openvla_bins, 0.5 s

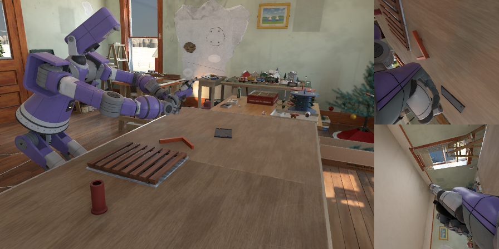R -4 -255 1424, 4 -88 48, 99 9 9, 0, tips 66 95 79, 21 34 77, 5 29 64, -11 28 60. L -38 -84 1512, 91 31 26, 2 -67 74, 0, tips 18 -40 107, 19 -52 108, 7 -45 63, -10 -43 56. Base. Camera 1237, 2 -96 -29

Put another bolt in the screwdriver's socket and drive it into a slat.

128 128 128 128 128 128 0 128 128 128 128 128 128 128 128 128 128 128 128 129 130 125 126 130 130 1 128 128 128 128 128 128 128 128 128 128 128 128 128 128 128
